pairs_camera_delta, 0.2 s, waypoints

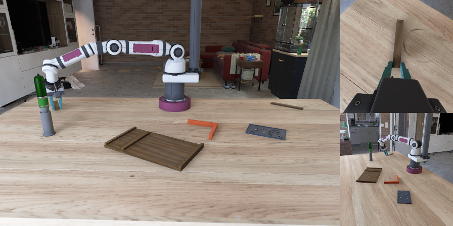R -563 -29 1203, -21 69 69, 89 -16 43, 23. Camera 410, 0 -94 -34

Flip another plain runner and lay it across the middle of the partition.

position x=+25 y=-24 z=-21 rotation rx=+0.7 ry=-0.7 rz=-5.5 grip=-2
